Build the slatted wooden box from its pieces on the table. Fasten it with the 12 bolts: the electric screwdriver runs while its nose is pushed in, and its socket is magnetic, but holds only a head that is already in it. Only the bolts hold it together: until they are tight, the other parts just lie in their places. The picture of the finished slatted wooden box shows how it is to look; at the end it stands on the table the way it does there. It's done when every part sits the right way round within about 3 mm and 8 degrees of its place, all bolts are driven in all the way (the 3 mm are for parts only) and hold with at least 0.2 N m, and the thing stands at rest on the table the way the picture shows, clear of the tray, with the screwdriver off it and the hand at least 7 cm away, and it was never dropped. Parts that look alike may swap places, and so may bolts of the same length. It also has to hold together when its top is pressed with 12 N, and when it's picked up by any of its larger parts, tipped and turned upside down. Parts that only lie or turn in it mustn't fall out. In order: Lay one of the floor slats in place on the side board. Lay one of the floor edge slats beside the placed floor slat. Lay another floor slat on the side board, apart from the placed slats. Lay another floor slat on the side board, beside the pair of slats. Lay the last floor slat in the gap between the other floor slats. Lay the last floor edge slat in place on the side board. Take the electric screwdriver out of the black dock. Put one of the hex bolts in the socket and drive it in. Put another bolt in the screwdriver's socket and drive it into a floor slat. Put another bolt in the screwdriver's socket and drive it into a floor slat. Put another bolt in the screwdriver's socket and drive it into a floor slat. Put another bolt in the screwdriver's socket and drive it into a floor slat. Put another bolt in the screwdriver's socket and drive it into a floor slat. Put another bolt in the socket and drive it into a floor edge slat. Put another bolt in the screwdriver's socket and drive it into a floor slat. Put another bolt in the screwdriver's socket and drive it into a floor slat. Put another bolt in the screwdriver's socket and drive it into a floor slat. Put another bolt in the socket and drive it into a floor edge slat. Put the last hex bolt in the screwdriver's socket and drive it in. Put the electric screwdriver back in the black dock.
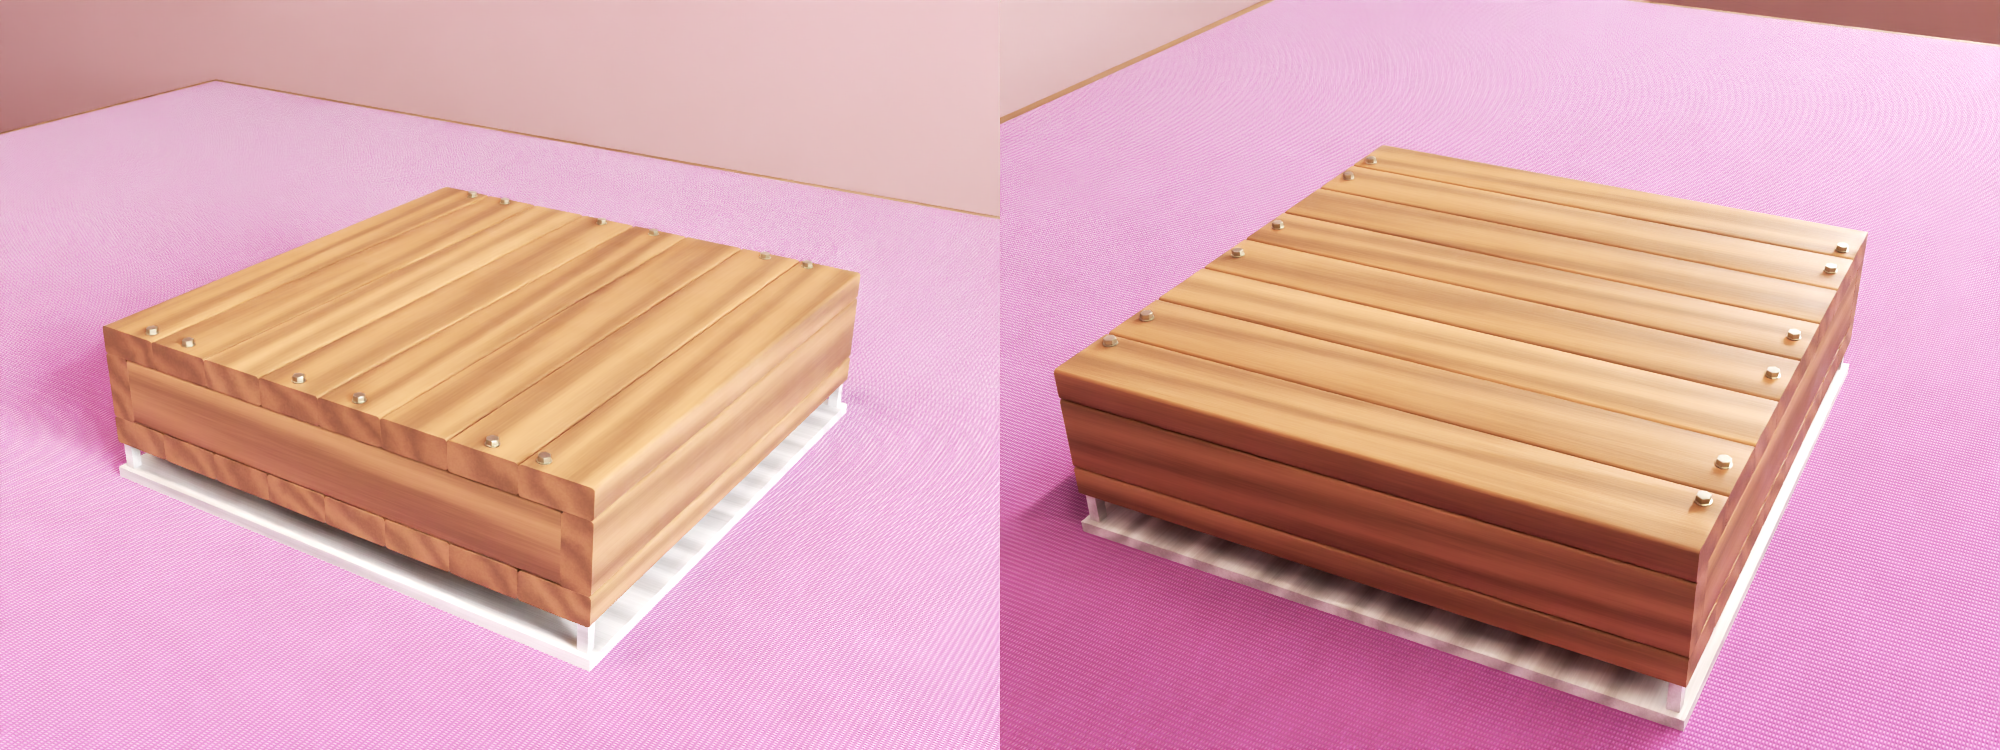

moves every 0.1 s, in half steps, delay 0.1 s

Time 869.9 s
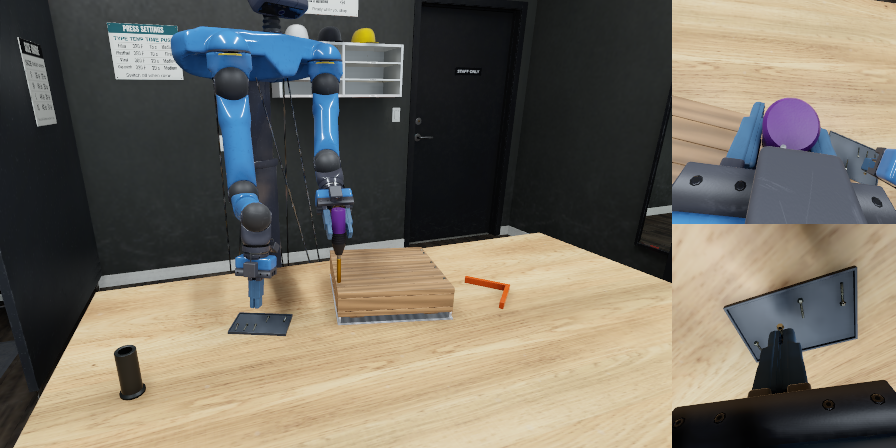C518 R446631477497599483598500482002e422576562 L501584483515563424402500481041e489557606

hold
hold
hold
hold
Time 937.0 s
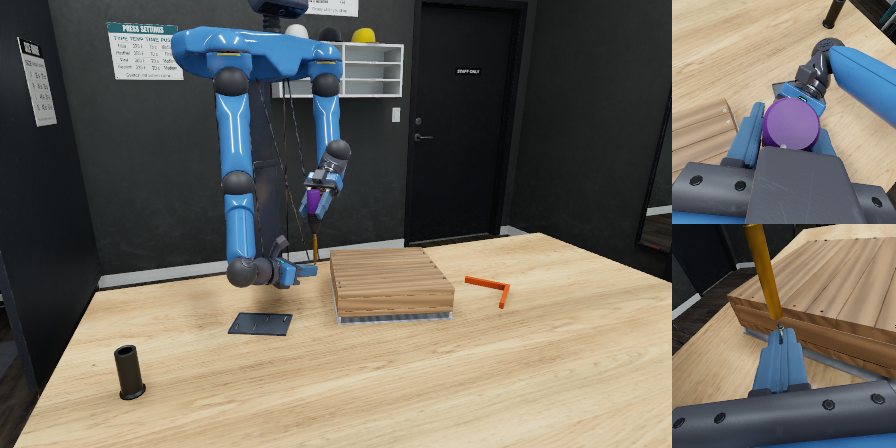C518 R483619509572526564566500425002e424565540 L480577505467564430410500543041e492567620

hold
hold
hold
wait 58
L500500500
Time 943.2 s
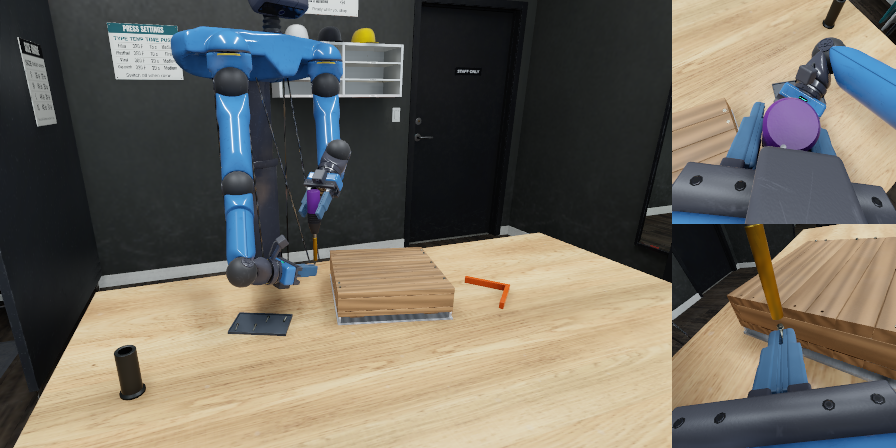C518 R483619509572526564566500425002e424565540 L480577505467564430410500543041e492567620

L498504499
L498504499
L499504502
L499504502
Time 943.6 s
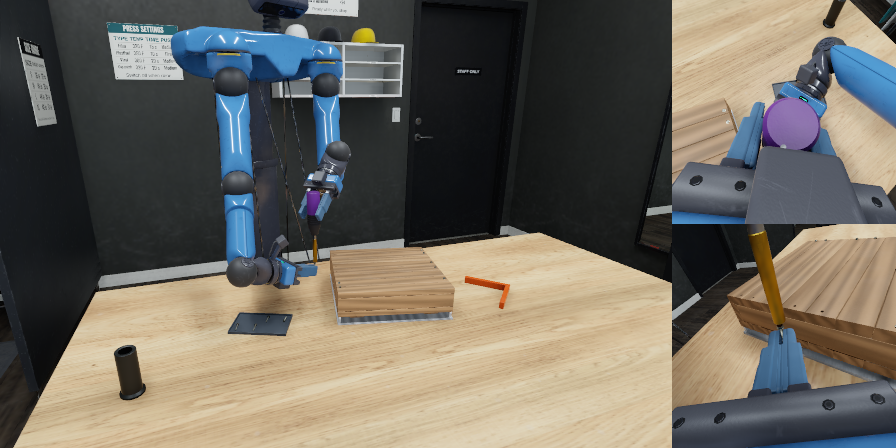C518 R483619509572526564566500425002e424565540 L480579504467564430410500543041e492567620

L499504502
L500500500499494502500
L503498500499486502500
L503498500500482500500
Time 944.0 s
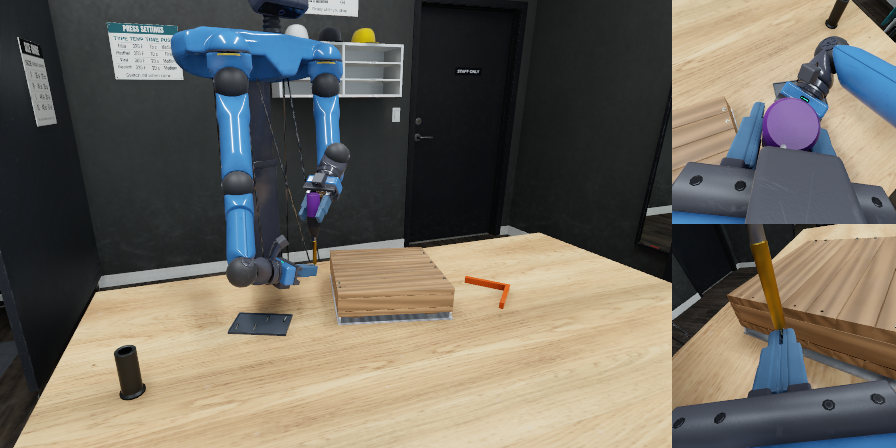C518 R483619509572526564566500425002e424565540 L481579504470563428408500538041e491568621

L500498500498482499500
L500498500498482499500
L503498500500480500500
L503498500500486500500
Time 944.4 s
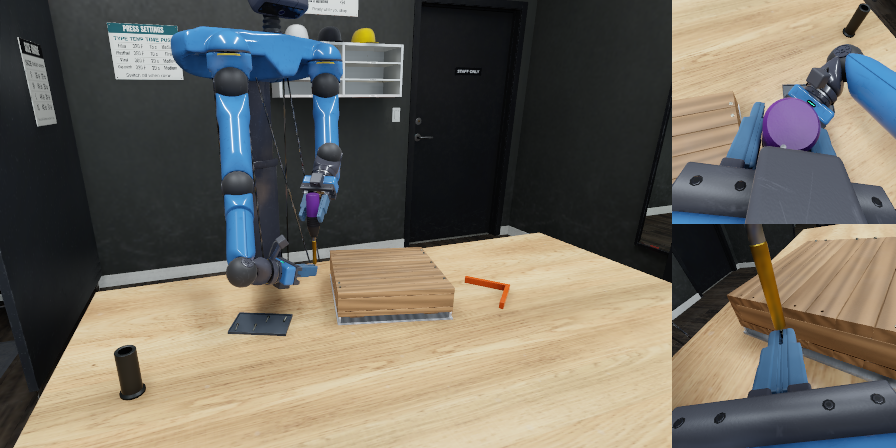C518 R483619509572526564566500425002e424565540 L481580504482564425403501524041e489569623

L502496501499494502500
hold
hold
hold
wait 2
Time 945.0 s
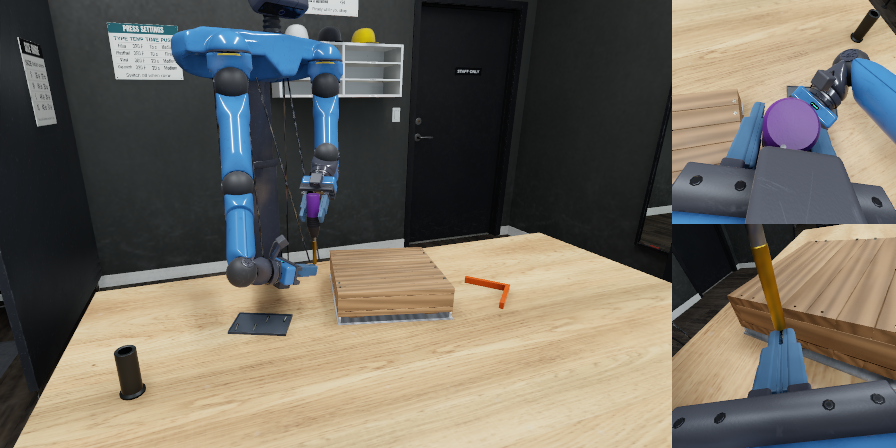C518 R483619509573526564566500425002e424565540 L481580504484563424402501522041e488569623

hold
hold
hold
L499496502
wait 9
R502502501499500502514
R502502501499500502510
hold
hold
hold
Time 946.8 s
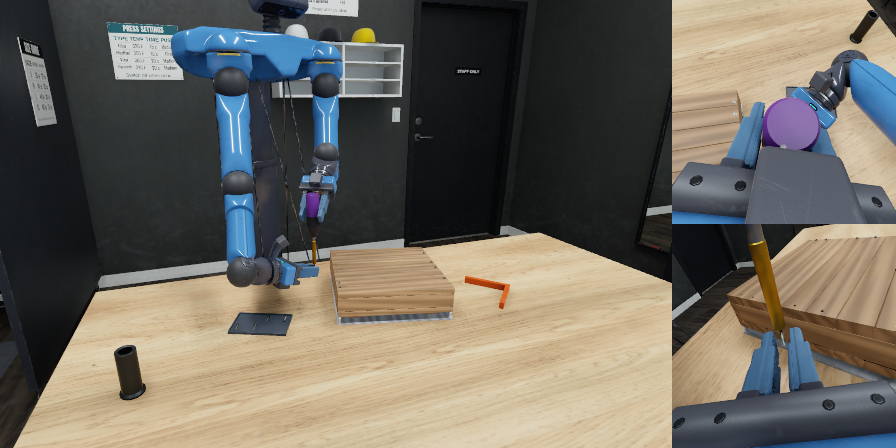C518 R483619509572526564566500425015e424565540 L481579504483563424402500522041e488569623

R495500496 L502494501
R489500491 L502488501
R481502482496498502500 L507480501500502500500
R473506476491496505500 L517476498500504500500
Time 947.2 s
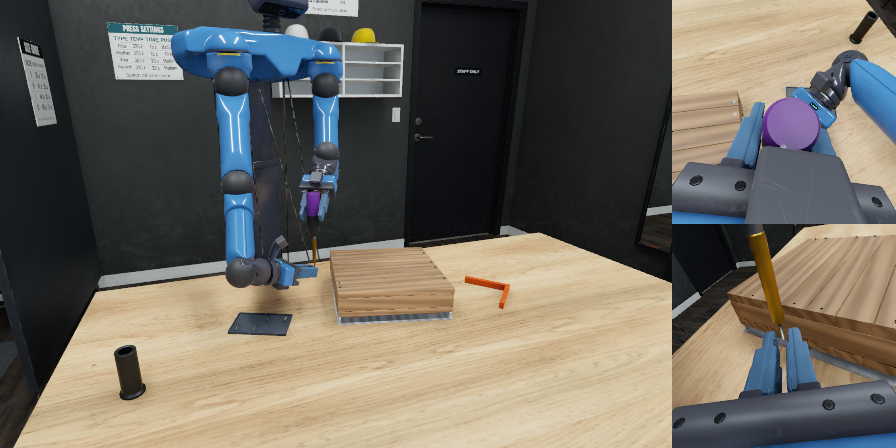C518 R481620508572527564566500425012e424563537 L481578504483563424402500522041e489569622

R467510471481492511500 L535478495500508500500
R468514469472488516500 L552484496500510500500
R470516471464484520500 L557494497500512500500
R473516473460482521500 L551504497500510500500
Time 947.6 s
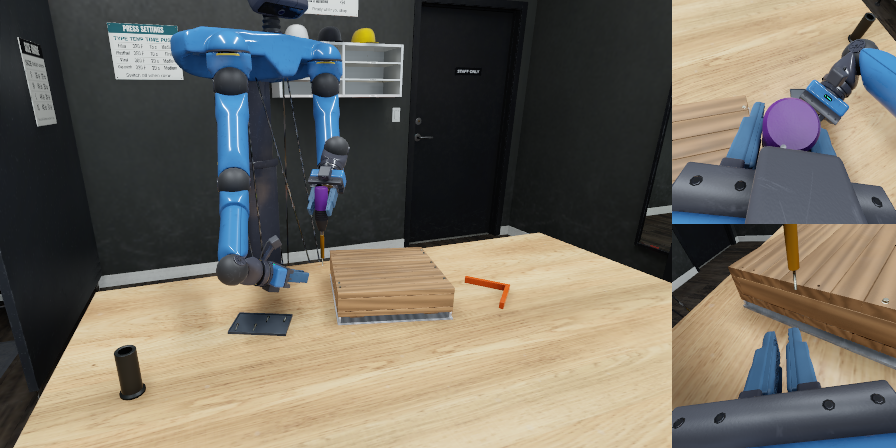C518 R473623500562548562573493432012e423562536 L492574502477563426404500529041e494566619

R472516475457482522500 L534510499500506500500
R470516473456482523500 L516510500500504500500
R470516473457480525500 L503508500
R473514470457480522500 L500506500
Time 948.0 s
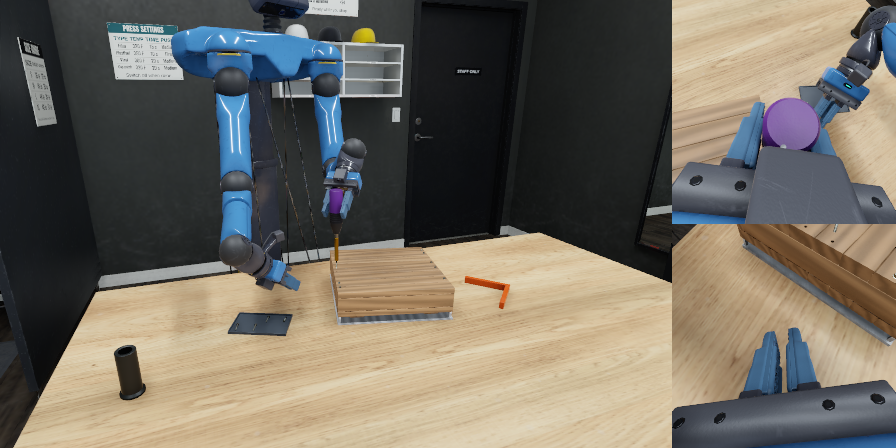C518 R468626495546573551582487445012e424566542 L496577502475563427406500533041e497566619

R472514467457482522500
R471514469457482525500
R471512469457482525500
R471512469456480523500
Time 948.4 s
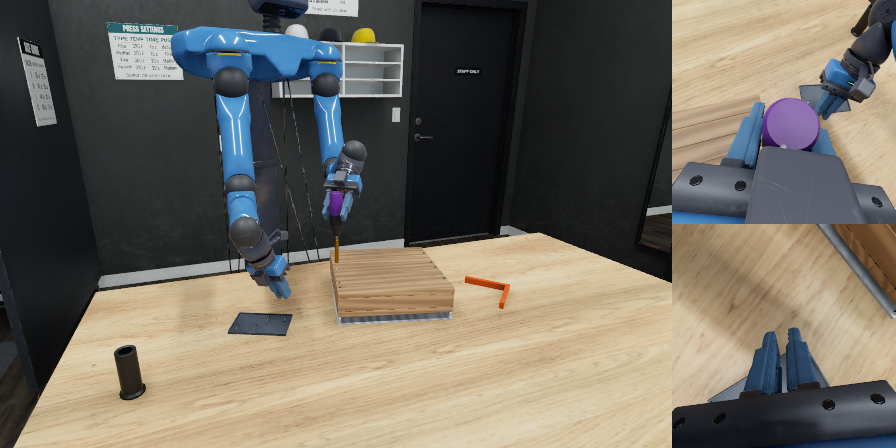C518 R461630487522594526593488464012e425570549 L497578502475563427405500533041e497566619

R471512466457480522500
R474510466457482522500
R477512468461484520500
R480516474467486519500
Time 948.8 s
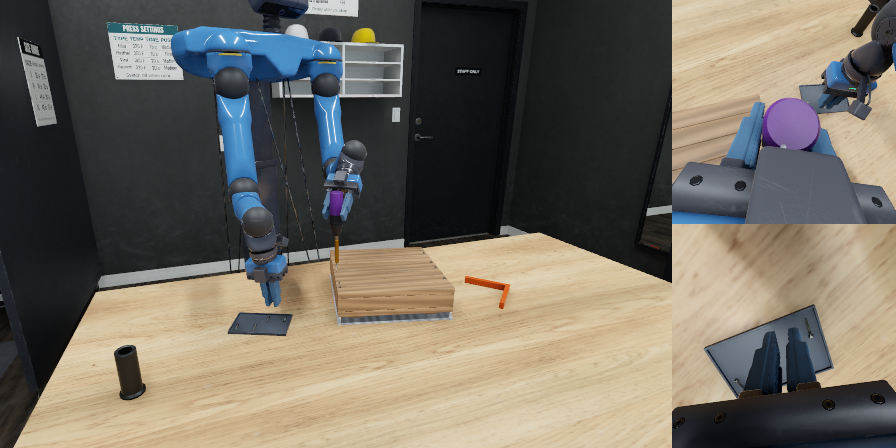C518 R455632480506600499598494479012e425574557 L496578502475563427405500533041e497566619

R485520483476490514500
R492520491484494507500
R495520496492496504500
R498516499
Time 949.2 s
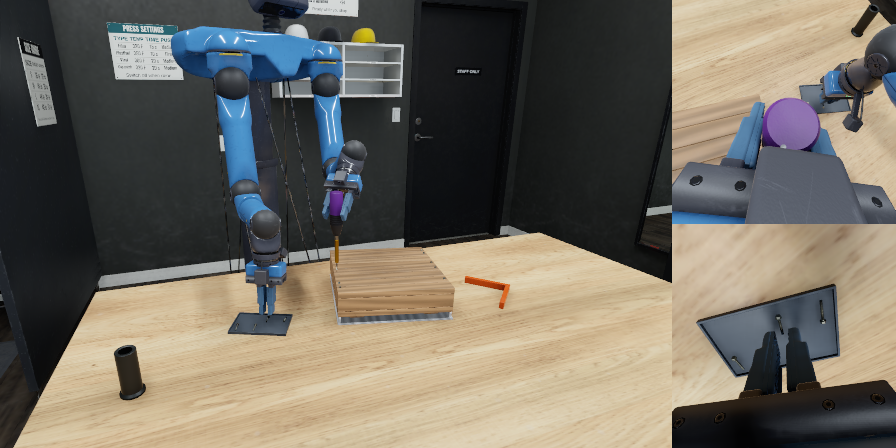C518 R453637477498599483599500487012e424576561 L496578502475563427405500533041e497566619

hold
R499502502
hold
R499498502 L499498502
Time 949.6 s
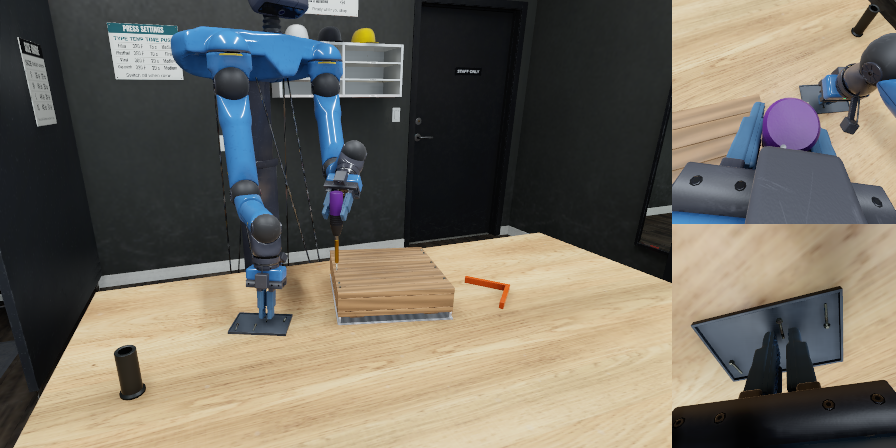C518 R452638477498599483599500487012e424576561 L496578502475563427405500533041e497566619

hold
hold
hold
hold
hold
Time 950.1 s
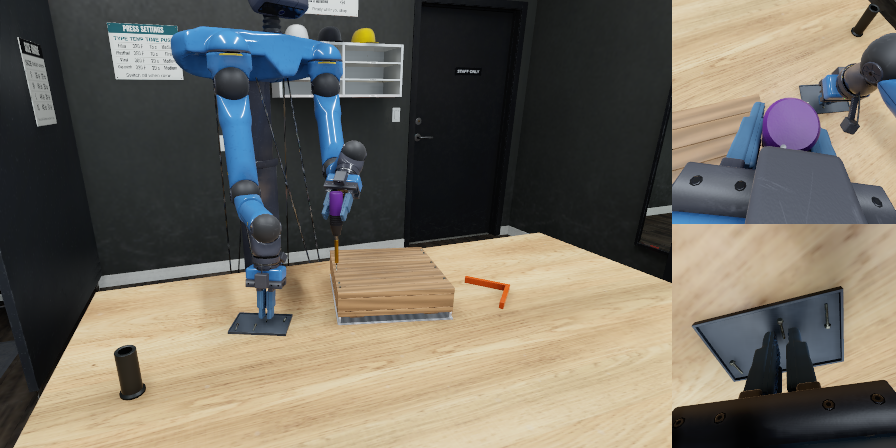C518 R452638477498599483599500487012e424576561 L496578502475563427405500533041e497566619

hold
hold
hold
hold
hold
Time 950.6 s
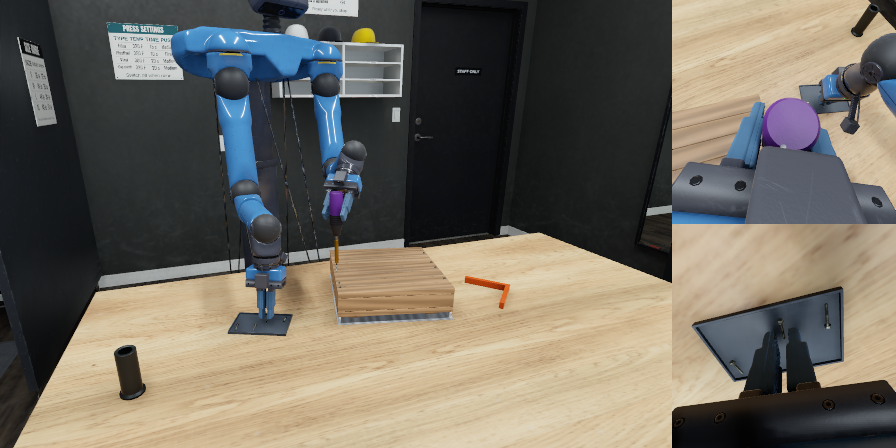C518 R452638477498599483599500487012e424576561 L496578502475563427405500533041e497566619

hold
hold
hold
hold
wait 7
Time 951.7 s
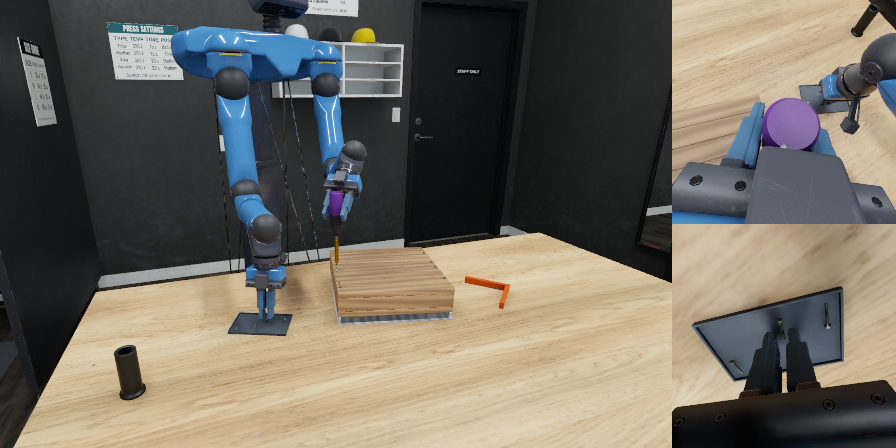C518 R452638477498599483599500487012e424576561 L496578502475563427405500533041e497566619

hold
hold
hold
hold
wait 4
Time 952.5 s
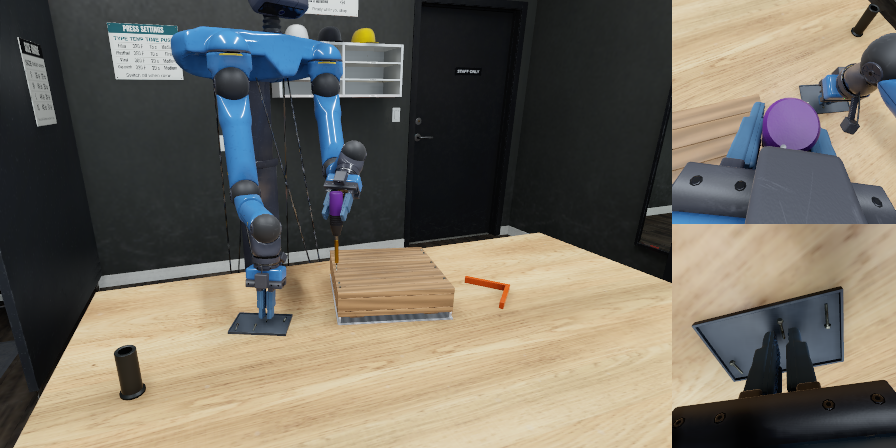C518 R452638477498599483599500487012e424576561 L496578502475563427405500533041e497566619

hold
hold
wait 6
R500500500
R500502500 L499500502
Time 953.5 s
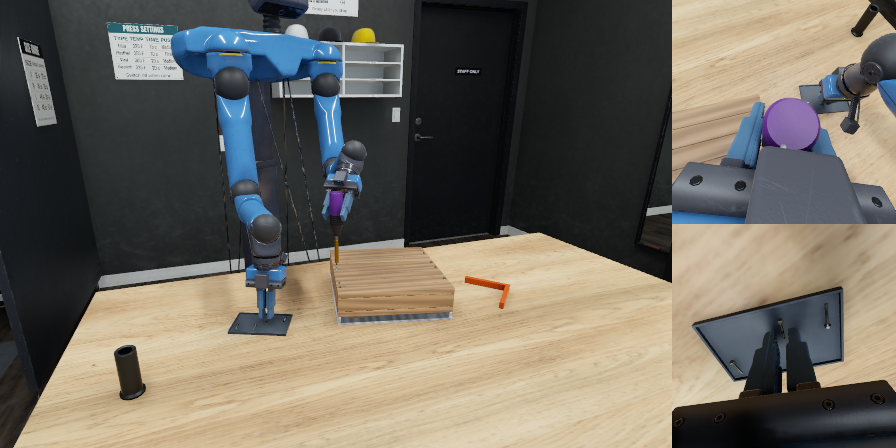C518 R452638477498599483599500487012e424576561 L496578502475563427405500533041e497566619

R500506500 L499504502
R500510500 L499504502
R499510502 L499504502
R499508502
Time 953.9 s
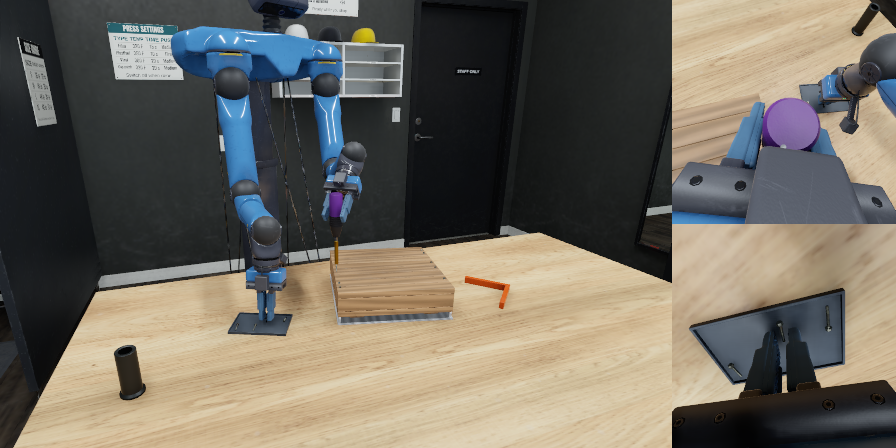C518 R452640477498599483599500487012e424575561 L496579502475563427405500533041e496566619

R500506500500502500500 L500502500
R500502500
hold
hold
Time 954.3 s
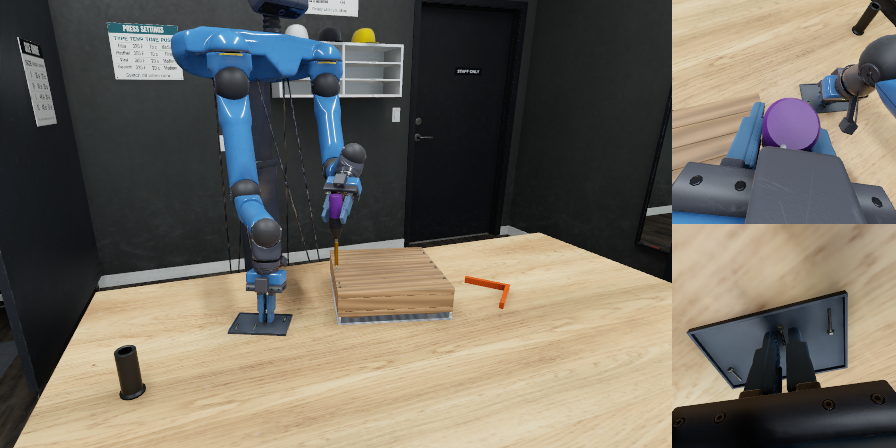C518 R452641477498599483599500486012e424575560 L496580501475563427405500533041e496566619

hold
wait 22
R500502500500500500497 L499500502
L500506500
L500510500
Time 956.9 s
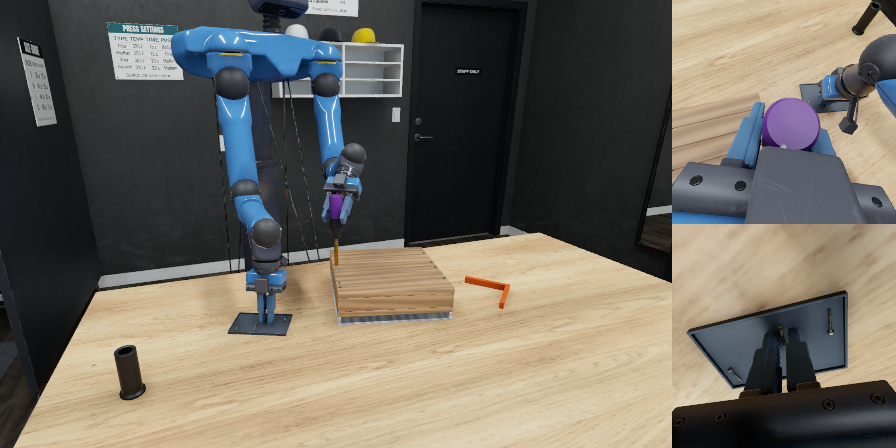C518 R452641477498599484599500486008e424575560 L496580501475563427405500533041e496566619

R500502500499500502497 L502512501
L499510502
L499506502
R500502500498500499497 L499506502
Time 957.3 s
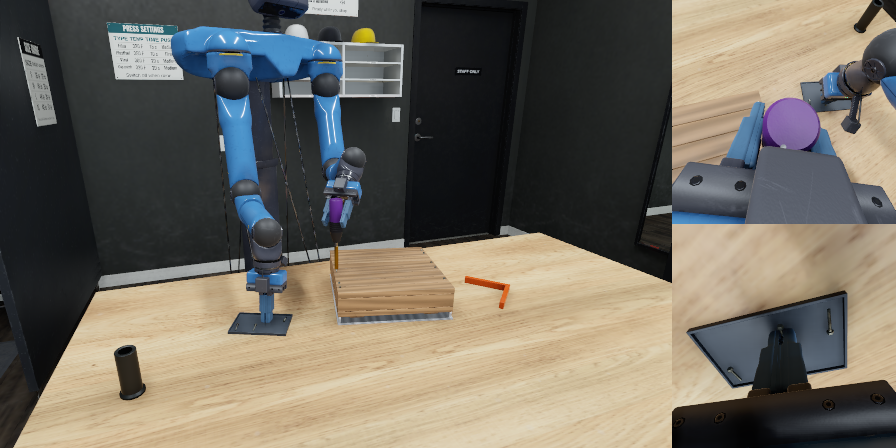C518 R452641477497598483599501486002e424575560 L496583502475563427405500533041e496567620

L500506500
L499508502
R499502502502500501505 L500510500
R500500500 L500510500
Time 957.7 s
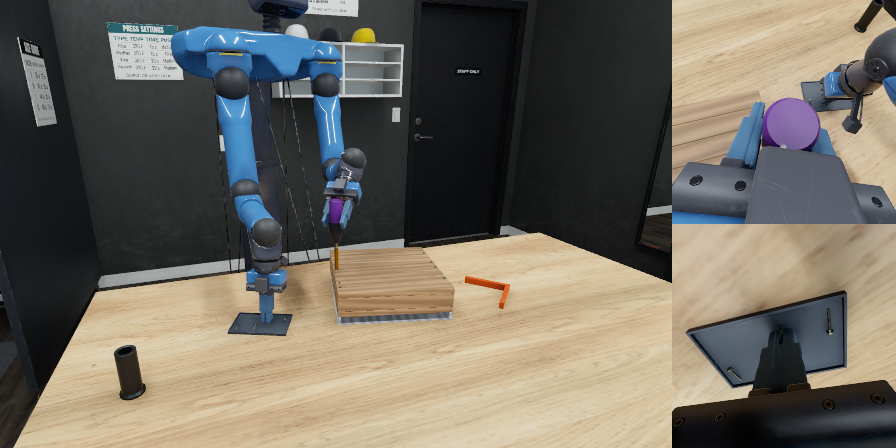C518 R452641477497598483599501486002e424575561 L496583502475563427405500533041e496567620

R500490500
R500476500 L500510500
R500462500
R500458500 L500508500
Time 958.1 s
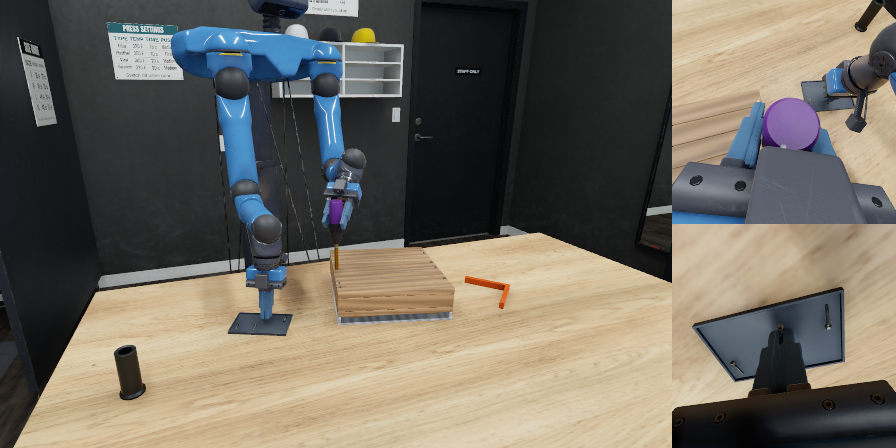C518 R452635477497598483599500486002e424576561 L496584502475563427405500533041e496567620

R500466500
R500478500 L500510500
R501490498
L500510500
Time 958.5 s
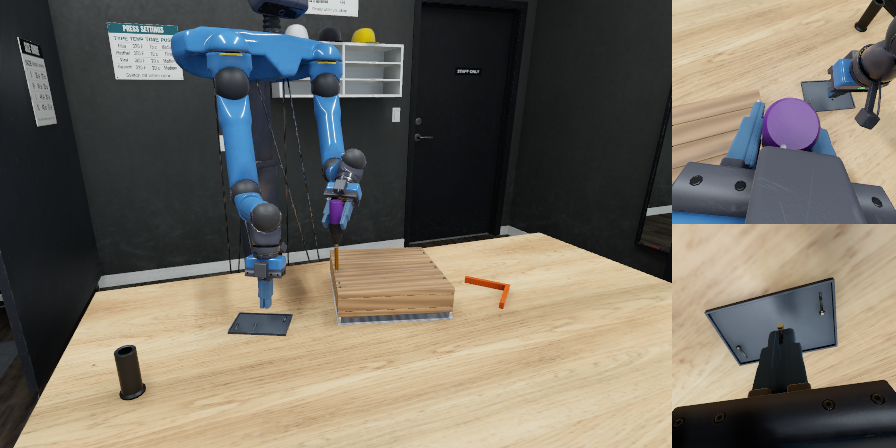C518 R452631477497598483599501486002e424576561 L496584502475563427405500533041e496567620

L500510500
hold
hold
hold
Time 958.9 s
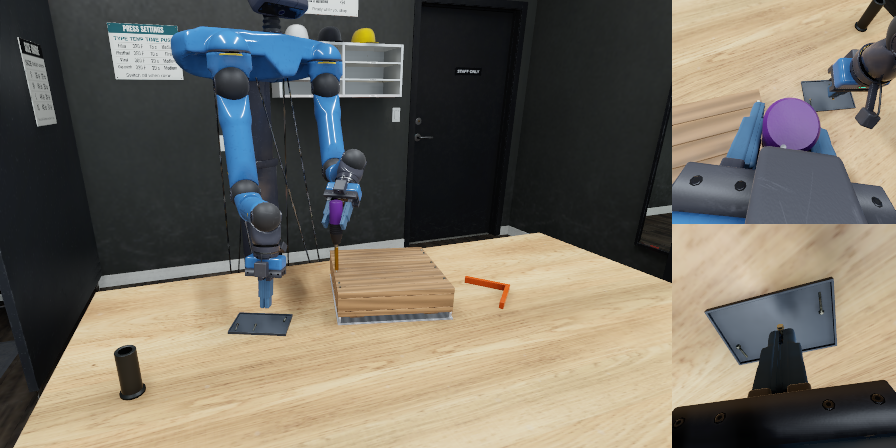C518 R452631477497599483599501486002e424576561 L496584502475563427405500533041e496567620

hold
hold
hold
hold
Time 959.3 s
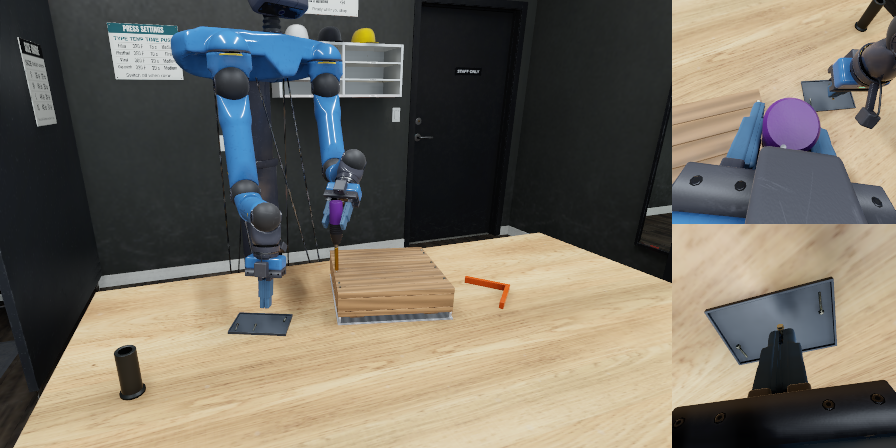C518 R452631477497599483599501486002e424576561 L496584502475563427405500533041e496567620

hold
hold
hold
hold
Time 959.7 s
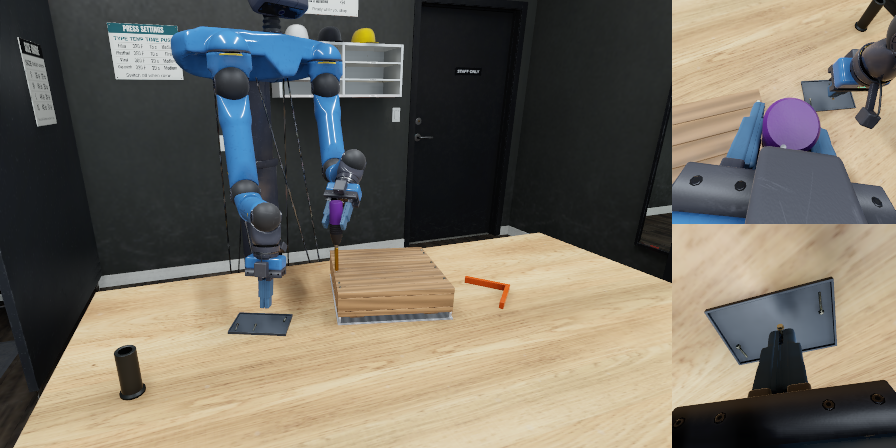C518 R452631477497599483599501486002e424576561 L496584502475563427405500533041e496567620

hold
hold
hold
hold
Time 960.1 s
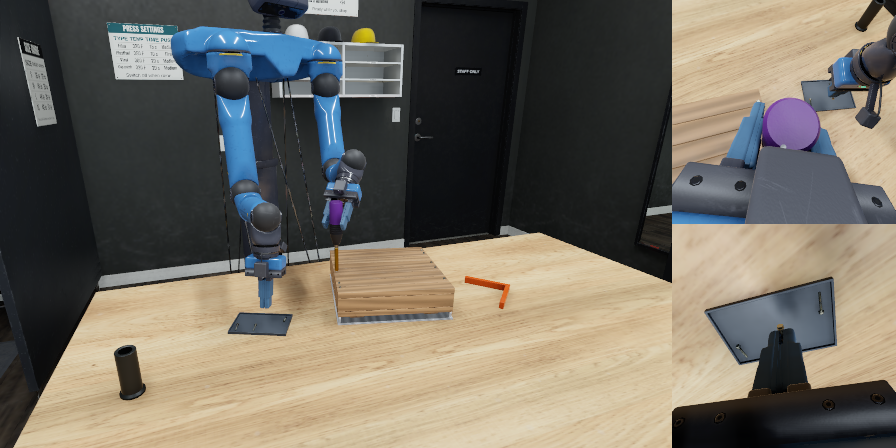C518 R452631477497599483599501486002e424576561 L496584502475563427405500533041e496567620

hold
hold
hold
hold
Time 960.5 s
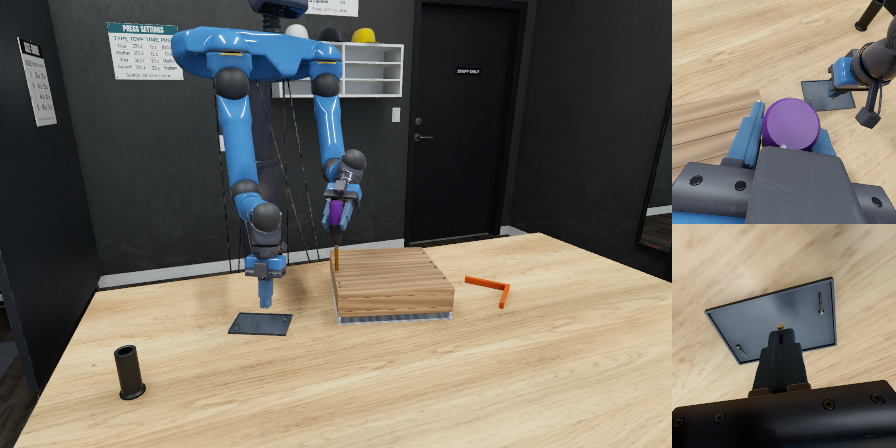C518 R452631477497599483599501486002e424576561 L496584502475563427405500533041e496567620

hold
hold
hold
hold
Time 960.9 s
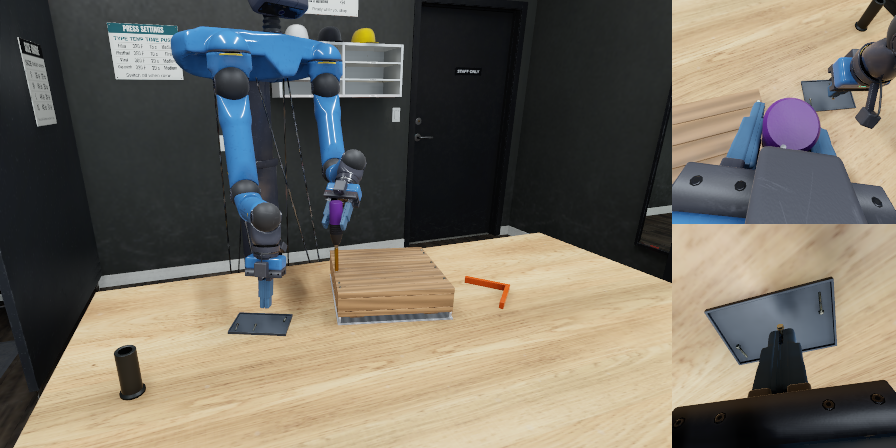C518 R452631477497599483599501486002e424576561 L496584502475563427405500533041e496567620

hold
hold
hold
hold
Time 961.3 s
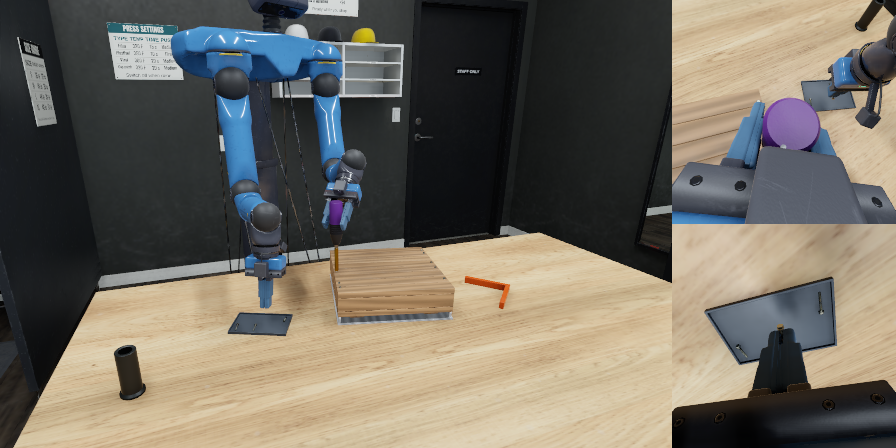C518 R452631477497599483599501486002e424576561 L496584502475563427405500533041e496567620

hold
hold
hold
hold
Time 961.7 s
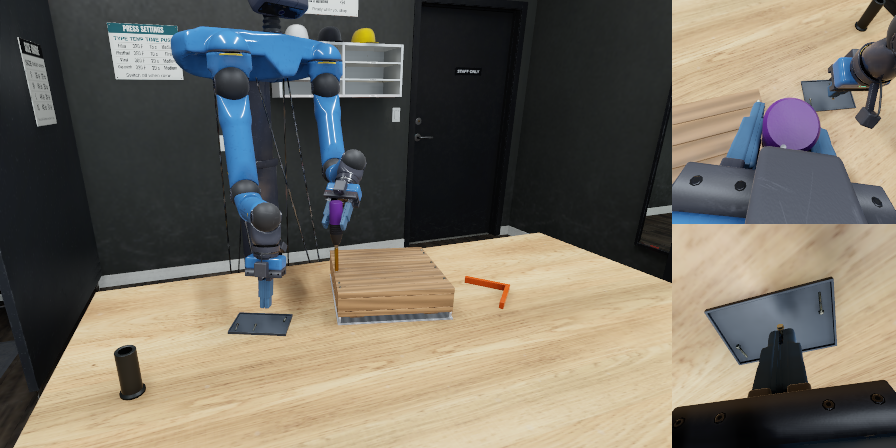C518 R452631477497599483599501486002e424576561 L496584502475563427405500533041e496567620

hold
hold
hold
hold
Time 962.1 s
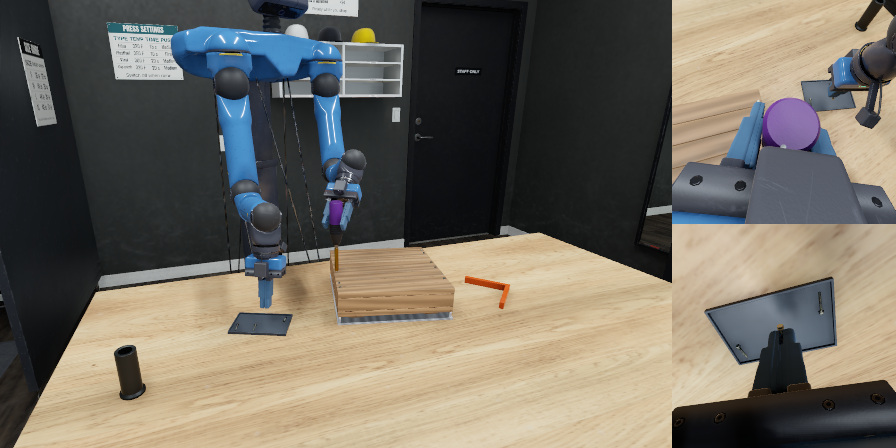C518 R452631477497599483599501486002e424576561 L496584502475563427405500533041e496567620

hold
hold
hold
hold
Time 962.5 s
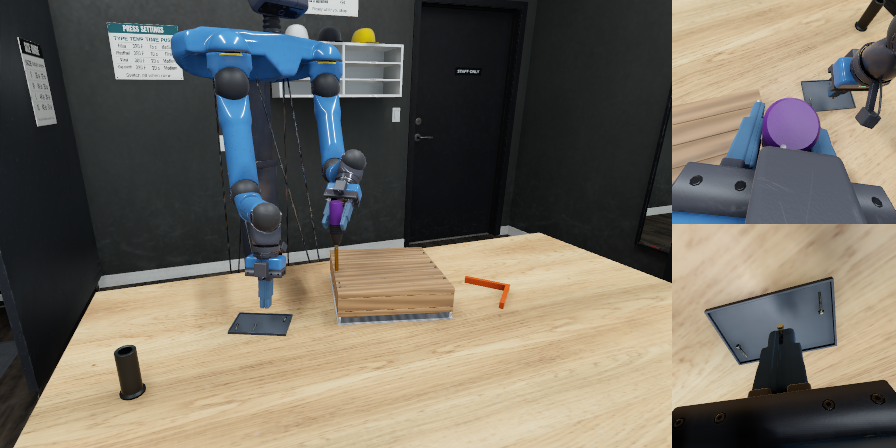C518 R452631477497599483599501486002e424576561 L496584502475563427405500533041e496567620

hold
hold
hold
hold
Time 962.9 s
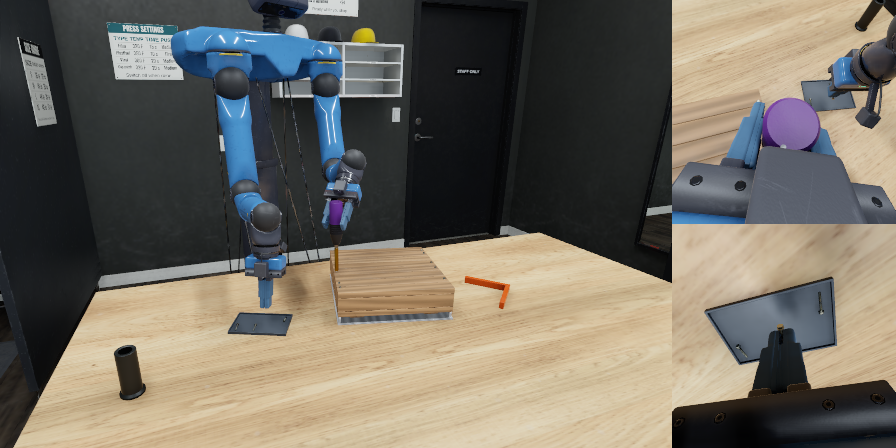C518 R452631477497599483599501486002e424576561 L496584502475563427405500533041e496567620

hold
hold
hold
hold
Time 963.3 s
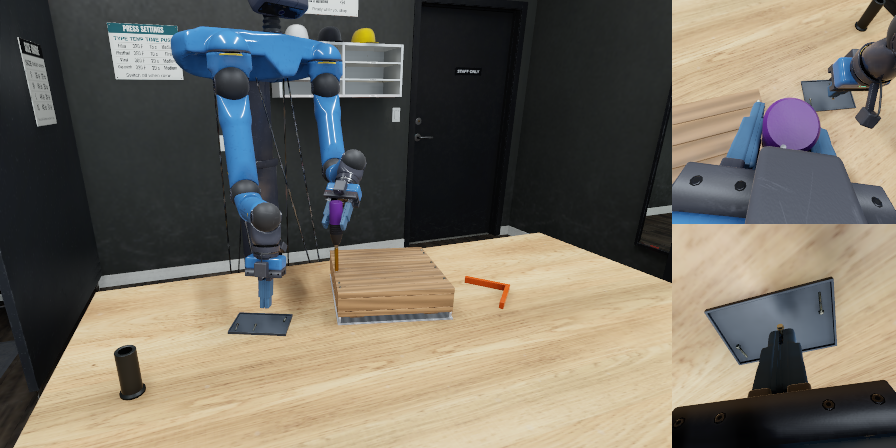C518 R452631477497599483599501486002e424576561 L496584502475563427405500533041e496567620

hold
hold
hold
hold
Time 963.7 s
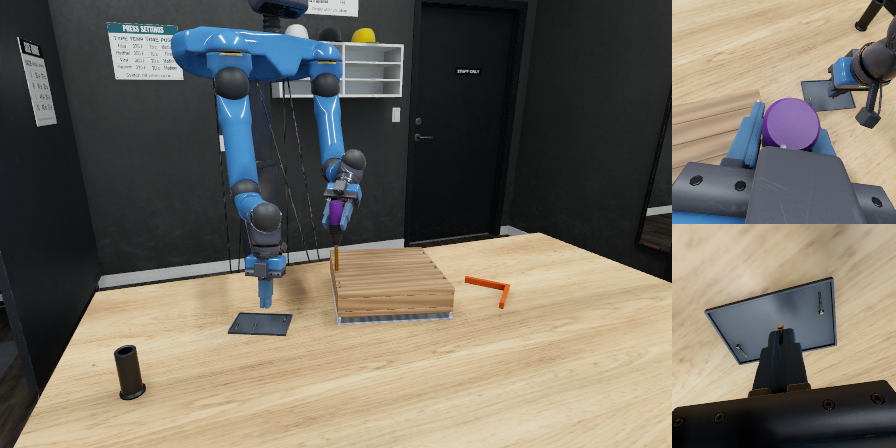C518 R452631477497599483599501486002e424576561 L496584502475563427405500533041e496567620

hold
hold
hold
hold
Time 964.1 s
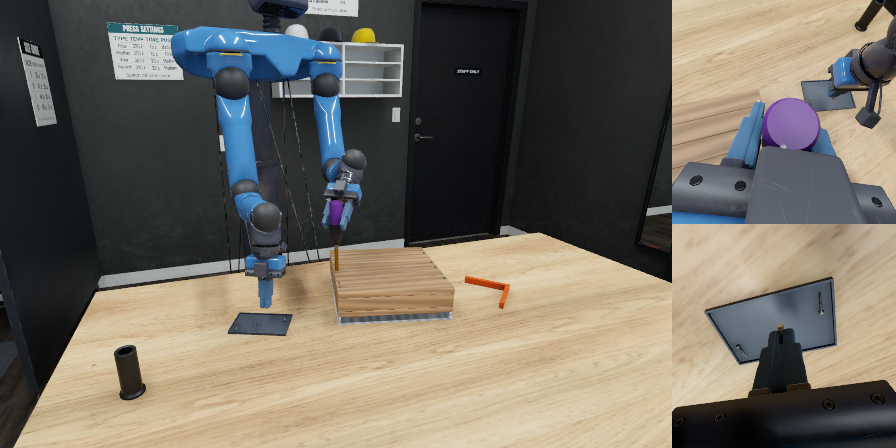C518 R452631477497599483599501486002e424576561 L496584502475563427405500533041e496567620

hold
hold
hold
hold
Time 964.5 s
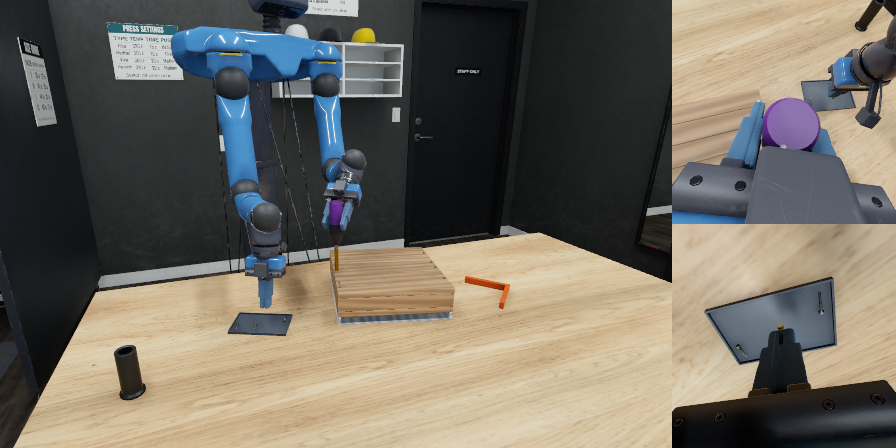C518 R452631477497599483599501486002e424576561 L496584502475563427405500533041e496567620

hold
hold
hold
hold
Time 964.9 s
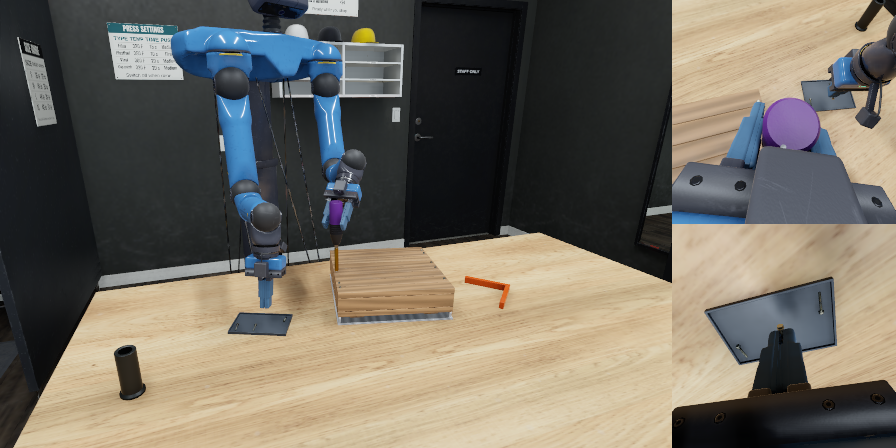C518 R452631477497599483599501486002e424576561 L496584502475563427405500533041e496567620

hold
hold
hold
R500500503503502497500 L500508500
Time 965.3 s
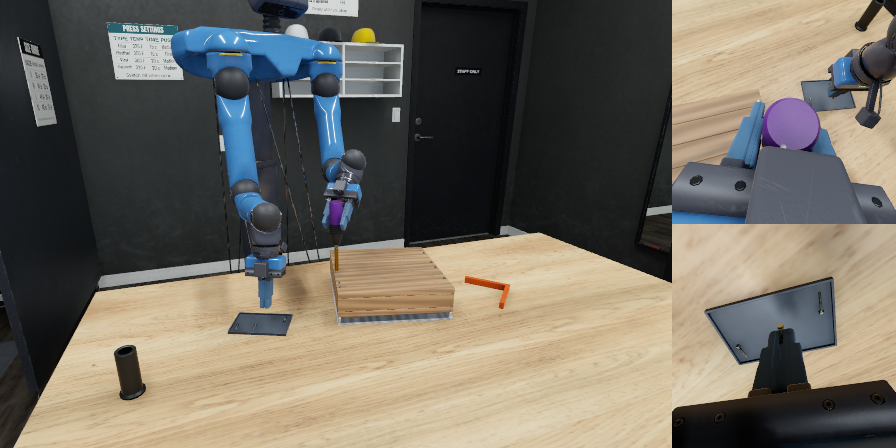C518 R452631477497599483599500486002e424576561 L496584502475563427405500533041e496567620

R505500509507504495500
R511502522516506493500 L500508500
R521504535526510487500
R528502545532514482500 L500510500
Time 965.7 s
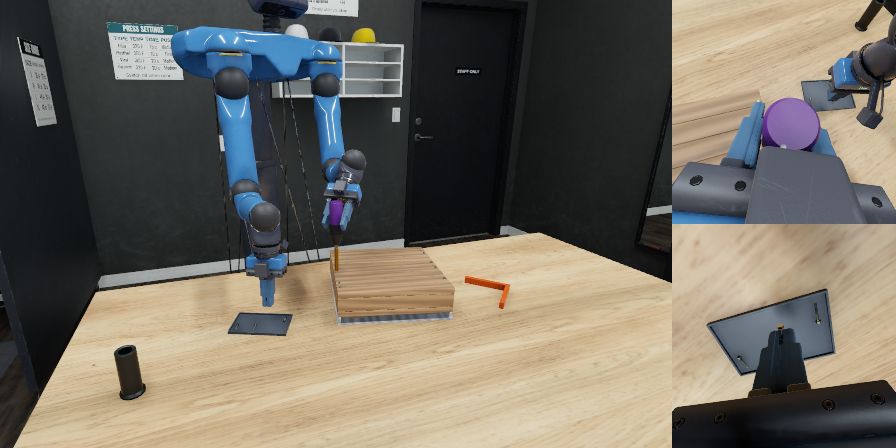C518 R455631482503600494598496481002e424575559 L496584502475563427405500533041e496567620

R531502553539516480500
R533502558543516478500
R536500557544518477500
R538498558544518477500 L500510500
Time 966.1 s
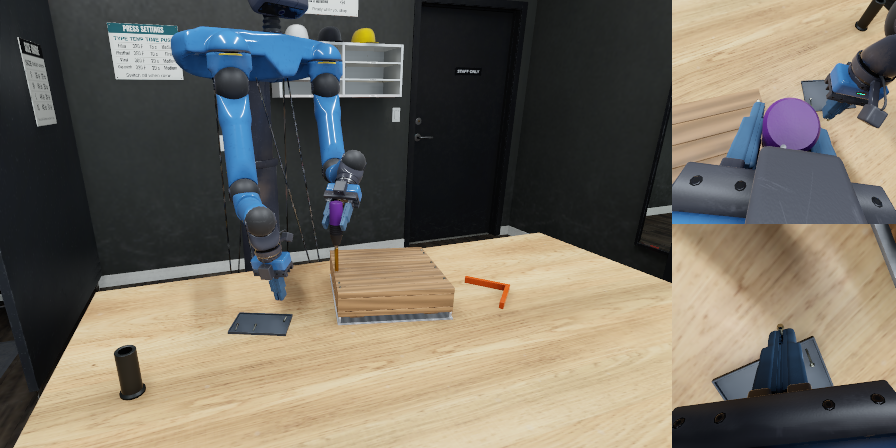C518 R462631494520595523593489466002e424574556 L496585502475563427405500533041e496567620

R538496561544518477500
R536496560544518477500
R537496556544518477500
R537494556544518477500 L499510502
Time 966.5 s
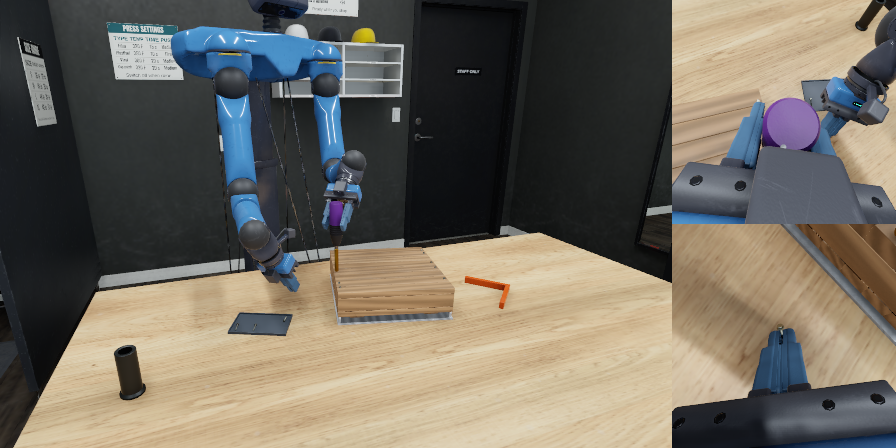C518 R472630509543575551584487448002e424573554 L496585502475563427405500533041e496567620

R536494554544518477500
R535494556544518477500 L500510500
R534494553544518477500
R532496549542518480500
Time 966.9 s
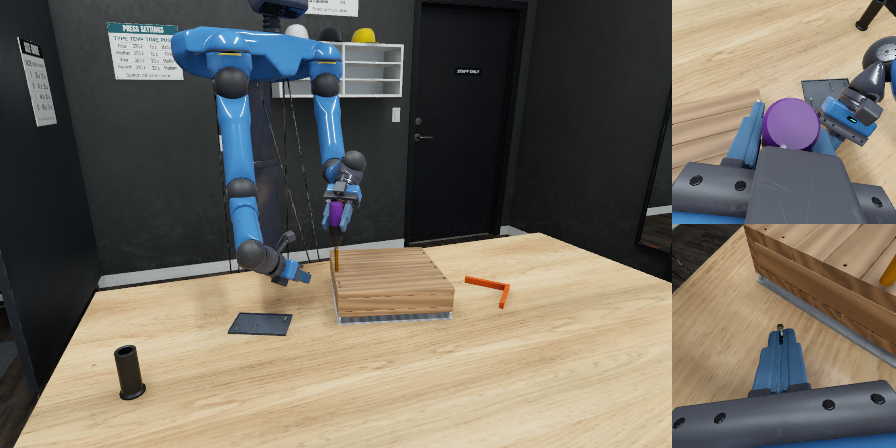C518 R479629520560549563576492435002e423573554 L496585502475563427405500533041e496567620

R529496541536516480500 L500510500
R521496532528512484500
R512496520519508489500
R507496511511504496500
